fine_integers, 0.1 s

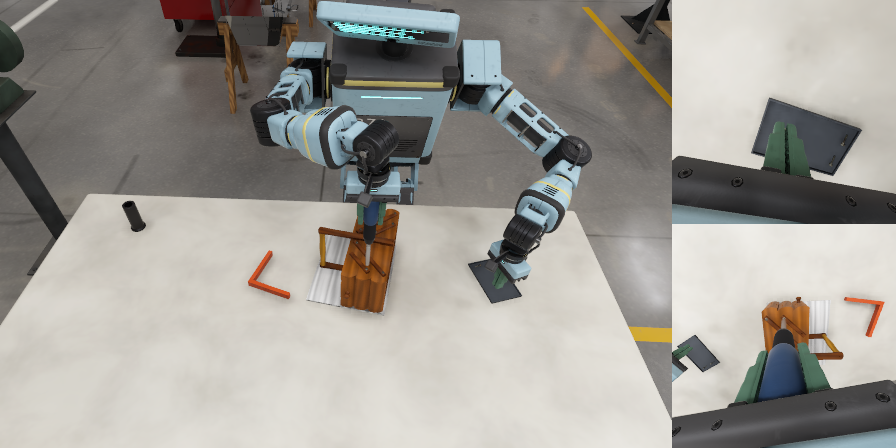R 563 -57 1108, 0 0 -100, 1 -100 0, 34. L 507 318 814, 0 -3 -100, -91 -41 1, 2. Base. Camera 1283 -98 1823, -70 -4 -71, -5 100 0
56342,-5662,110753,-31378,-100,25,3399,50742,31801,81437,26214,-16894,266,174,0,0,0

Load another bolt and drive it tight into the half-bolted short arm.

56236,-5567,112253,-31379,-78,5,58,49658,31730,82632,27682,-12781,602,14,-2,-14,0
